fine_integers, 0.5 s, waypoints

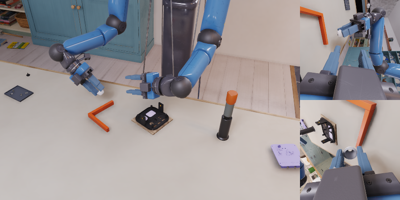R 437 -218 89, 2 73 -68, -3 -68 -73, 33. L 463 -57 171, -19 -94 -28, -40 -19 90, 45. Base. Camera 1292 293 807, -74 -24 -62, -31 95 0
43724,-21805,8881,-23184,421,-36,3318,46254,-5668,17090,17824,-5148,1144,4549,0,0,0

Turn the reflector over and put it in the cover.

44085,-12337,14362,-15547,208,-1142,3128,46357,-5653,17203,17761,-4922,1082,4549,23,-25,6
